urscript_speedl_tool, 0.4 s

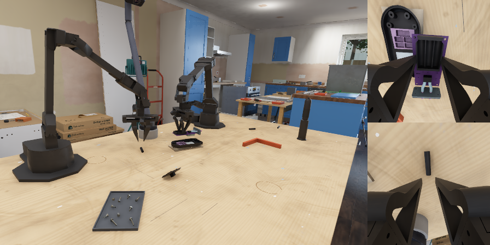R -175 289 887, 0 100 0, -94 0 -33, 22. L 2 270 984, 1 100 0, -47 0 88, 38. Camera 337, 1 23 97, 100 -4 0

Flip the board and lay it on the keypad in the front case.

speedl(in_tool([0.000, 0.000, 0.000, 0.00, 0.00, 0.00]), a=5) # right
rq_move(171) # right
speedl(in_tool([0.015, -0.048, 0.000, -0.05, 0.06, 0.00]), a=5) # left
rq_move(128) # left
